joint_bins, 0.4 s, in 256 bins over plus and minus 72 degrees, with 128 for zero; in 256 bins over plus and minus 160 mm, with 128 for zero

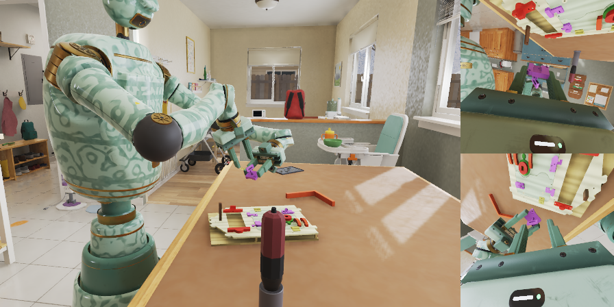R joints 66 29 -69 118 86 -98 -17, 442 -20 205, 27 37 -89, -74 -52 -44, 39. L joints 58 20 -59 61 150 -101 -66, 470 24 156, -43 -81 -39, 87 -49 6, 40. Torso joints 340. Base. Camera 537 -913 410, -15 97 -20, 99 15 0

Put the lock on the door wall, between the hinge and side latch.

126 127 128 125 124 131 125 91 127 126 128 129 126 130 128 69 128 128 128 128
